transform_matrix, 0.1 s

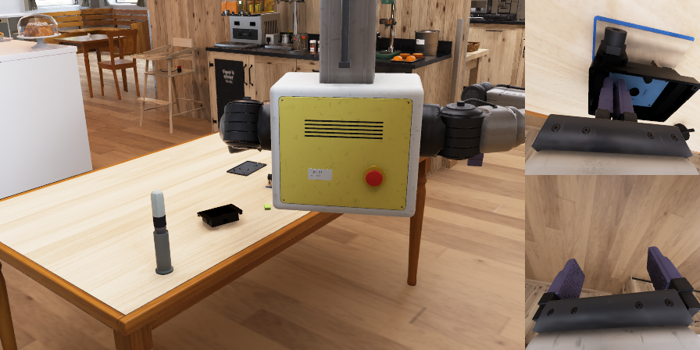R 431 -329 228, 0 0 -100, 100 0 0, 94. L 690 259 54, 0 1 -100, 98 -17 0, 5. Base. Camera -1161 -82 733, 91 21 -34, 22 -98 -3
right matrix: 0.002 1.000 0.002 0.431 1.000 -0.002 0.002 -0.329 0.002 0.002 -1.000 0.228; gripper: 0.094
left matrix: 0.173 0.985 -0.003 0.690 0.985 -0.173 0.006 0.259 0.005 -0.004 -1.000 0.054; gripper: 0.005
base: 0.000 0.000 0.000

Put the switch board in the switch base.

left matrix: 0.173 0.985 -0.002 0.690 0.985 -0.173 0.006 0.258 0.005 -0.003 -1.000 0.050; gripper: 0.000
